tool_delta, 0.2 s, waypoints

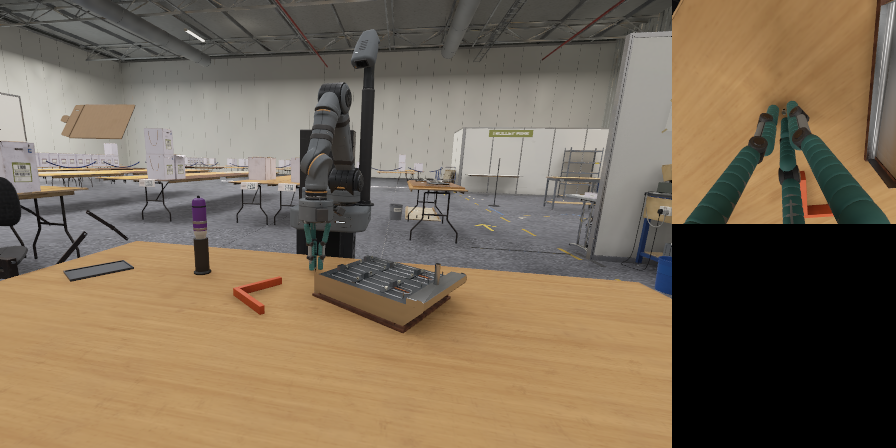R -54 305 919, 0 100 -1, 98 0 -20, 15. Base. Camera 1086, 0 19 98, 100 -2 0

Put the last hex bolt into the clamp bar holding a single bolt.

R499501501500501500500 B500500500
